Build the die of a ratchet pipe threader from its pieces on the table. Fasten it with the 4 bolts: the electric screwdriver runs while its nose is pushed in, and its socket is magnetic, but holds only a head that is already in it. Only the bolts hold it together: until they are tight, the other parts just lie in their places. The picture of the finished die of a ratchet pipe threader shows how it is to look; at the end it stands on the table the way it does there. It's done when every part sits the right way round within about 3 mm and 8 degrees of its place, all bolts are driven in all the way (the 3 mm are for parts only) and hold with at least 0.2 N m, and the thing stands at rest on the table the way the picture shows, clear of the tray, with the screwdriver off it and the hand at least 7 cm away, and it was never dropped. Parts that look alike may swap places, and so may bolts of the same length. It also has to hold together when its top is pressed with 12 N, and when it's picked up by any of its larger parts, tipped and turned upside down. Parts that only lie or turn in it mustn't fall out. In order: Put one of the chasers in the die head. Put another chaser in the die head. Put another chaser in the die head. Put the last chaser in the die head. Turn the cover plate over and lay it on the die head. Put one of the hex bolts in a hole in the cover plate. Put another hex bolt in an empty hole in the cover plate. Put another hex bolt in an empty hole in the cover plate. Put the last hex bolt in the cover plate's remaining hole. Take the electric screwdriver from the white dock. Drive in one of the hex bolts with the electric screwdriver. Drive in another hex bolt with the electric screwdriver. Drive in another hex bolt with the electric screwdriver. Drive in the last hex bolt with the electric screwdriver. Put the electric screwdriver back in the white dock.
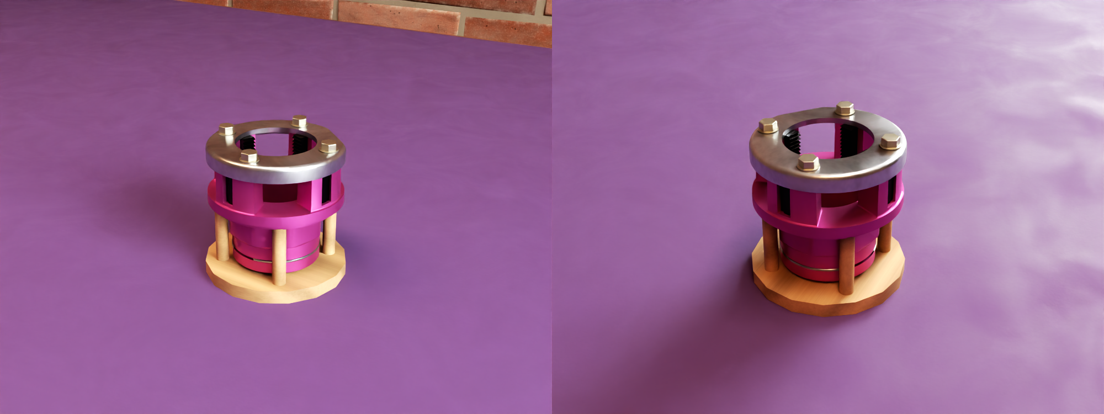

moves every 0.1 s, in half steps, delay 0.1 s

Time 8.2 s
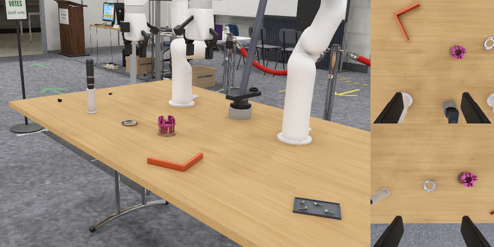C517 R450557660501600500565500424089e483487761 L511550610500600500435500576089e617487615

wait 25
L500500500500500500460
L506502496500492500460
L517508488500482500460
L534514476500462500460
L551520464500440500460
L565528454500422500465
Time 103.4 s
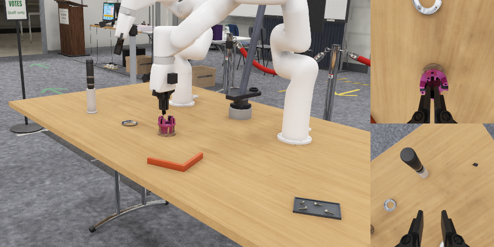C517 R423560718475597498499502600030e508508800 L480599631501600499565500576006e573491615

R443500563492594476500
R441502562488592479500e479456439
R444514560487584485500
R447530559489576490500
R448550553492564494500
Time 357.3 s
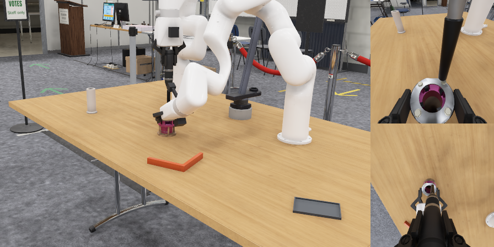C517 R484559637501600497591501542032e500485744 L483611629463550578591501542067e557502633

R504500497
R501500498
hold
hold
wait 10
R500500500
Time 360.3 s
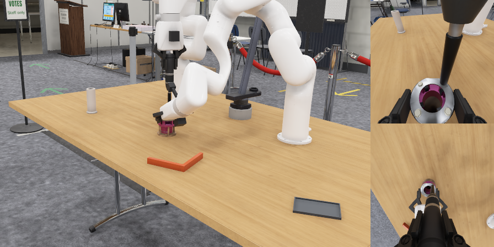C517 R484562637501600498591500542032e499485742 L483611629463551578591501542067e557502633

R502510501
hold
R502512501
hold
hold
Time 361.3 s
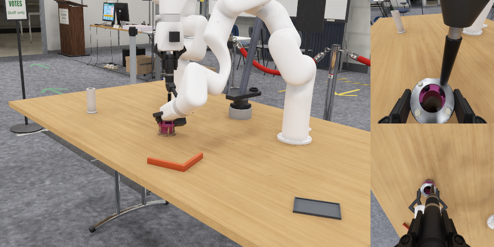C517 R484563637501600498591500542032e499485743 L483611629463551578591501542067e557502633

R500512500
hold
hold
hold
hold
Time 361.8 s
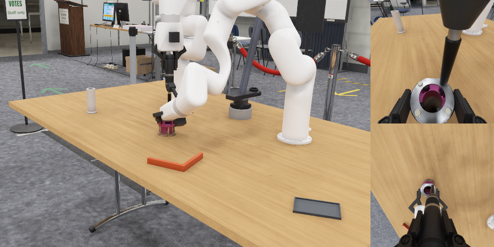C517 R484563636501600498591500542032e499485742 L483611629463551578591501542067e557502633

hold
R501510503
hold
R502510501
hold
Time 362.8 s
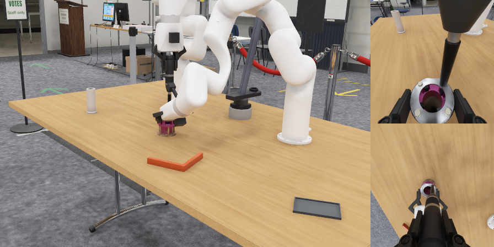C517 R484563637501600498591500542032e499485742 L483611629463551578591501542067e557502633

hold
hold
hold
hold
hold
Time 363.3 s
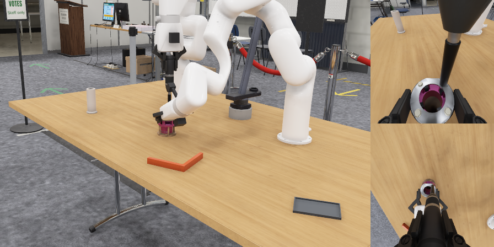C517 R484564637501600498591500542032e499485742 L483611629463551578591501542067e557502633

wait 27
R499500502
R499490502
R490474506
R480454513
R457448519
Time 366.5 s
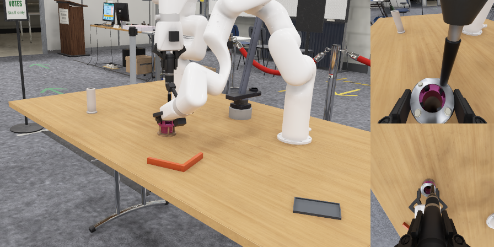C517 R484562637501600497591500542032e500485744 L483611629463550578591501542067e557502633

R437458525 L500500500500500500517
R415472530
R406478528
R400486532501500498500
R397488534 L499500497
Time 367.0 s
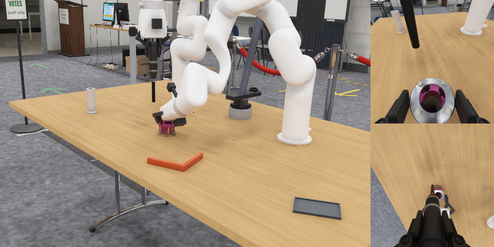C517 R466552644501600497591500542032e500485746 L483611629463550578591501542078e557502633

R399490540 L501498494
R401492543 L503496488
R405496550 L510490480498500499500
R409496554 L515484469496500498500
R410494561 L518474458487500494500
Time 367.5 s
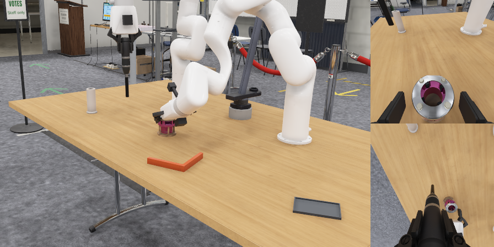C517 R439550655503600497591499542032e497485745 L484610627463551578591501542084e557501632

R418494565498500499500 L523466449477502489500
R422492569 L524452441466502483500
R424492574499500502500 L530446433457502479500e596450480
R426494580 L527444435453502477500
R428494585 L525452439457502479500
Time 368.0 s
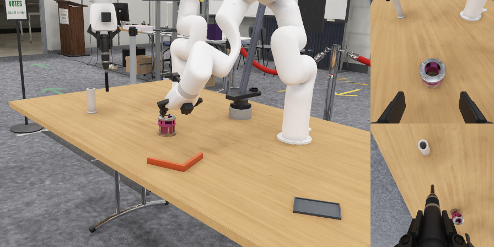C517 R417549672502600496591500542032e495485746 L490599613471571564591500541084e573492630

R433492588 L520464459468502484500e581478435
R441492585 L513476469478500490500
R450496576 L507488486
R459504562502502501500 L500494496495502497500
R475508539 L500500500
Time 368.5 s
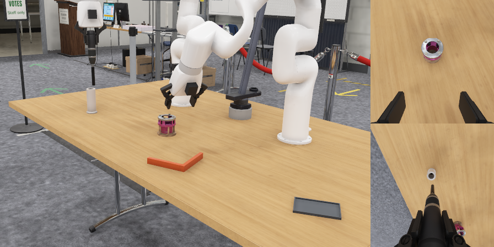C517 R399548695502600496591500542032e493485747 L495590602480588544591500541084e592486615

R485510522
R495506506
R499502502
hold
hold
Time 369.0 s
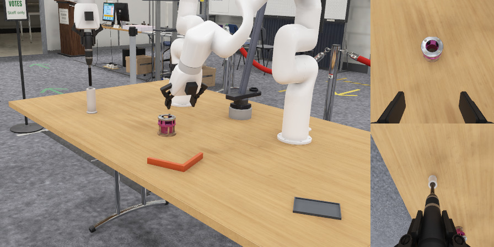C517 R395550701501600497591500542032e492485747 L495591602481589543591500541084e591486616

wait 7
R500500500
R502506501499498502500
R502516501
R500528500
R502544501
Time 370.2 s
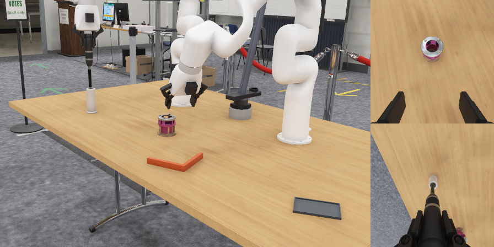C517 R395552701500600496591501542032e493485747 L495590602481589543591500541084e591486616

R501556498
R499564497
R498566499
R500562500
R499546502
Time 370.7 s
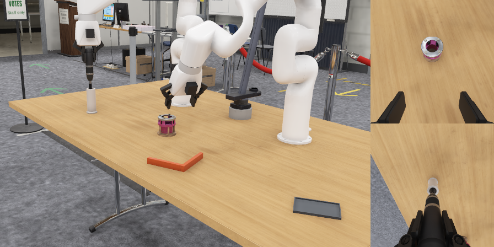C517 R395569701501600496591501542032e491485746 L495591602481589543591500541084e591486616

R499528502
R499512502
hold
hold
hold
hold
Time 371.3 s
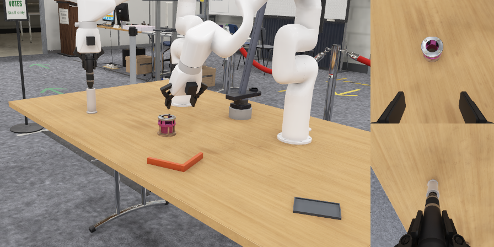C517 R395575701501600496591501542032e489485746 L495591602481589543591500541084e591486616

R500500500
R500506500
R502510501
R502510501
R500506500
R502506501
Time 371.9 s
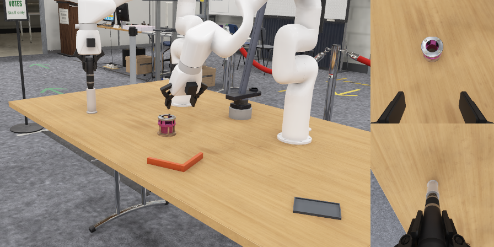C517 R395577701500600496591501542032e489485745 L495591602481589543591500541084e591486616

R502506501
hold
R499504502
hold
R499504502
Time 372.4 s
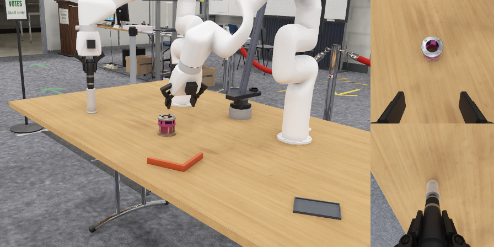C517 R396579701501600496591501542032e489485745 L495591602481589543591500541084e591486616

R500498500
hold
hold
R499496502
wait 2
R499500502502500501518
hold
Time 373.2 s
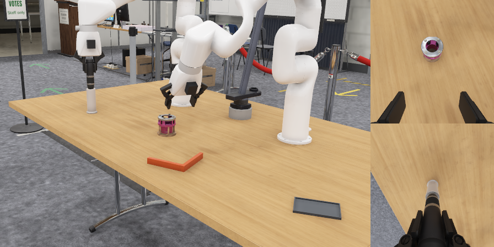C517 R396578701501600496591501542032e489485745 L495591602481589543591500541084e591486616

hold
hold
hold
hold
hold
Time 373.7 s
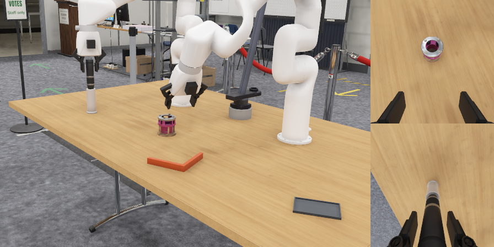C517 R395578701500600496591501542050e489485745 L495590602481589543591500541084e591486616

hold
R500498500500500500510
R499488502
R499472502
R499452502
R502438501
R499428502
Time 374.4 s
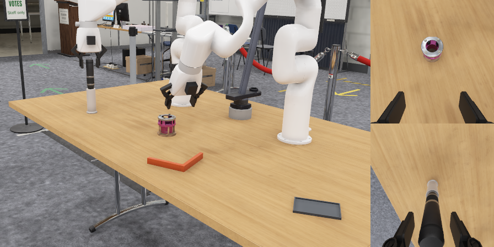C517 R396573702500600496591501542060e490485746 L495591602481589543591500541084e591486616

R499432502
R499448502
R499468502
R499486502
hold
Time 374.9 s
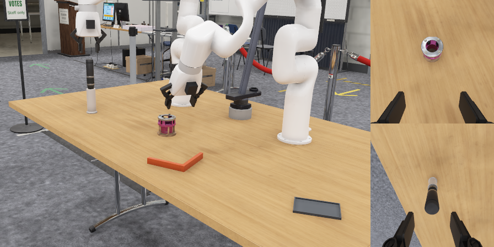C517 R396558702500600496591502542060e493485748 L495591602481589543591500541084e591486616

hold
hold
hold
hold
hold
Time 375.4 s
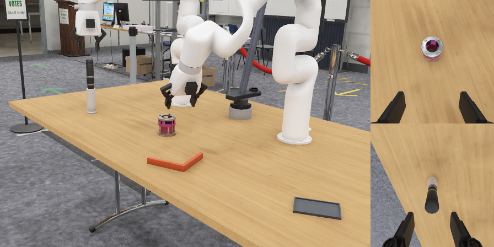C517 R395557702500600496591501542060e493485748 L495590602481589543591500541084e591486616

hold
hold
hold
hold
hold
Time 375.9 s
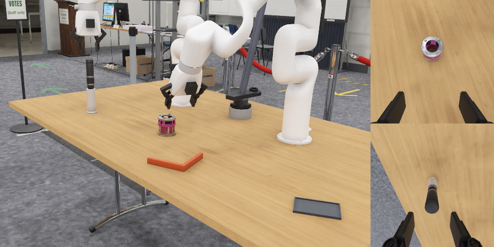C517 R395557702500600496591501542060e493485748 L495590602481589543591500541084e591486616

done
